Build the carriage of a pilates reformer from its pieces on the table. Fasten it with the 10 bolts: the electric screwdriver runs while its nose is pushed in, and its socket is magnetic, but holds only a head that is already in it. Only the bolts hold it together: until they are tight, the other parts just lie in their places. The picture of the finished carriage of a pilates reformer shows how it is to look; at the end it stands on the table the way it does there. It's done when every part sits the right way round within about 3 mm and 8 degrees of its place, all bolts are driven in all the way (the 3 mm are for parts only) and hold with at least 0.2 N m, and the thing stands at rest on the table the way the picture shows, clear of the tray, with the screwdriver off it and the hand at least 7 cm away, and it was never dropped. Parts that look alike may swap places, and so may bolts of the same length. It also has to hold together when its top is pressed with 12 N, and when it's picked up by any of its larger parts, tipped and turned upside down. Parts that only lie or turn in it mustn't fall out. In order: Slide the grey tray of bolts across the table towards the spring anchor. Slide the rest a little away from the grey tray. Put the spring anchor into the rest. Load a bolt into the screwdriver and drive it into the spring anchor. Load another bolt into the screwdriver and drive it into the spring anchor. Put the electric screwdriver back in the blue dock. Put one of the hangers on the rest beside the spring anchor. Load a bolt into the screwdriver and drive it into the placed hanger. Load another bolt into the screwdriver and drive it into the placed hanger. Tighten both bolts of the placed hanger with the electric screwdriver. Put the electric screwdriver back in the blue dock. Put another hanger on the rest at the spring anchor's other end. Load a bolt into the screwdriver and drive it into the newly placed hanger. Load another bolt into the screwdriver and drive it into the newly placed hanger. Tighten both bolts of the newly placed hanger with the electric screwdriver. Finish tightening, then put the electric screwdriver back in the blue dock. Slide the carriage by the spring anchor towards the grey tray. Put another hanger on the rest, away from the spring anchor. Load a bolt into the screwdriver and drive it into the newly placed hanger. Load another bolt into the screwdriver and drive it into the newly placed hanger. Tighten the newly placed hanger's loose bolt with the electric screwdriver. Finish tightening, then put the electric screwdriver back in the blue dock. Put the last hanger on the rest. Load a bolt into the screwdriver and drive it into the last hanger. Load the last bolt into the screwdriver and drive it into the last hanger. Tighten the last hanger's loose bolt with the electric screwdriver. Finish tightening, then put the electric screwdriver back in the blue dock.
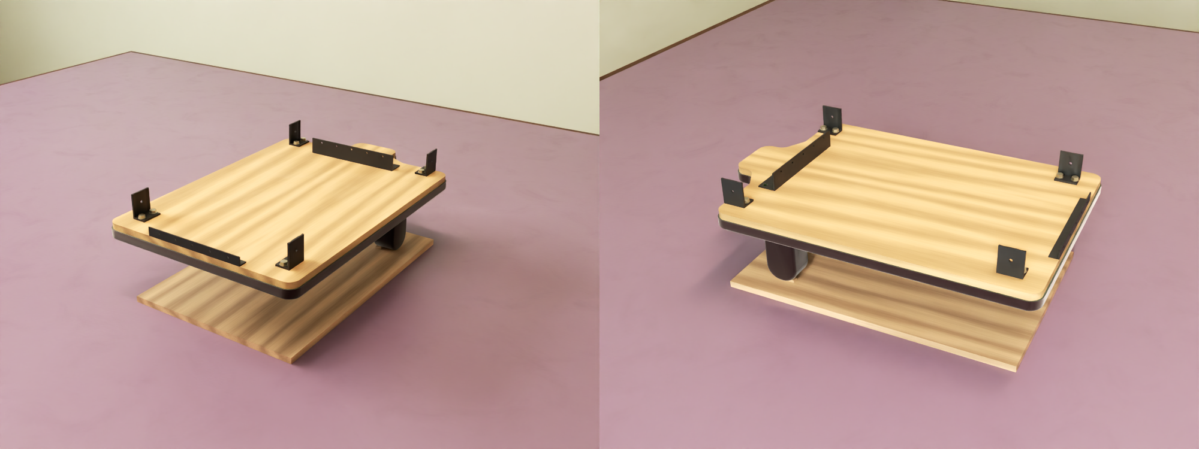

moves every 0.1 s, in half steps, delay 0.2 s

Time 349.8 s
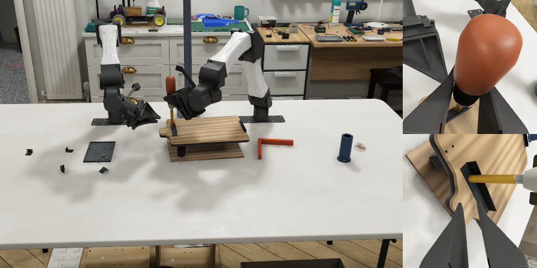C526 R458674643584554501553416490017 L466652647420540544546495589029

L499436510493502516500
hold
hold
hold
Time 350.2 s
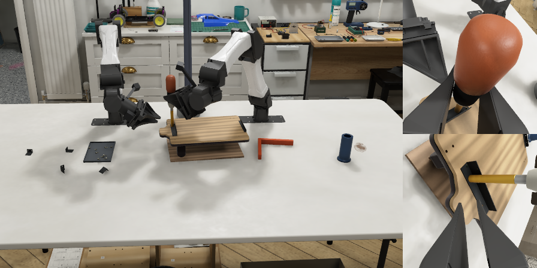C526 R458674643584554501553416490017 L466650647419539544546495589029

hold
hold
hold
hold
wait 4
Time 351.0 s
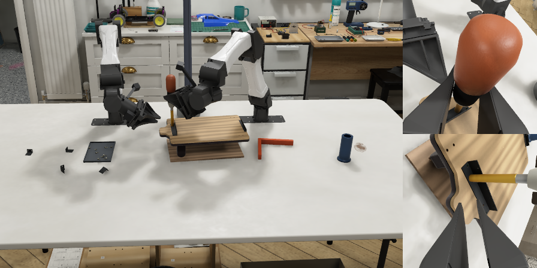C526 R458674643584554501553416490017 L466650648419539544546495589029

hold
hold
hold
L498464508494502510500
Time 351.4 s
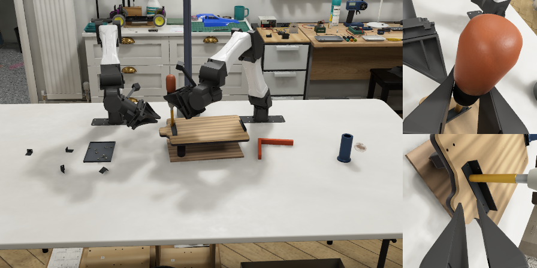C526 R458674643584554501553416490017 L466650648419539544546495589029

L498516504500500496500
L497562499503500482500
L499588498504500475500
L501600497505500469500
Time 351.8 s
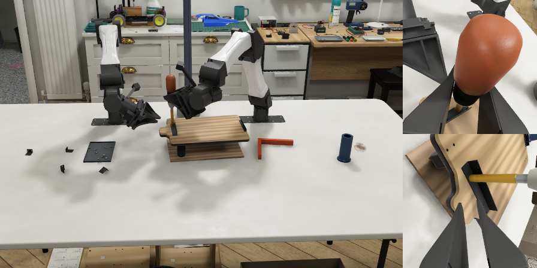C526 R458674643584554501553416490017 L466650648419539544546495589029

L501600497
L500576500503500477500
L501506509496500498500
L500452516494502513500
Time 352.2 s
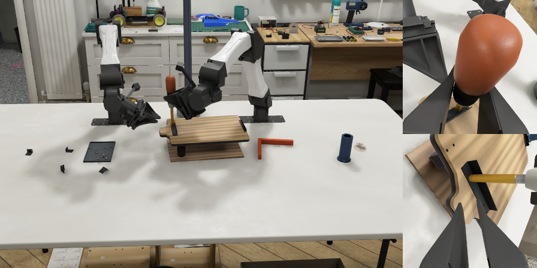C526 R458674643584554501553416490017 L466652647420540544546494588029

L500442516491502517500
L500448516
L500450516
hold
